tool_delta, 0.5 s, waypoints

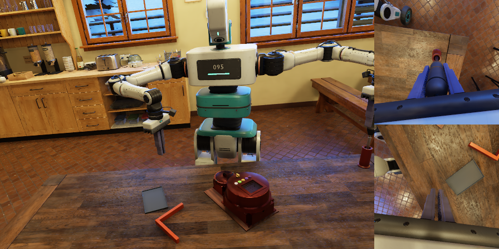R -171 547 982, 0 100 0, -53 0 -85, 7. L 752 499 984, 0 100 -1, 97 1 25, 35. Base. Camera 718, -4 40 92, 100 10 0

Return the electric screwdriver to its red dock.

R499500500500500500501 L501500555500500500465 B500500500
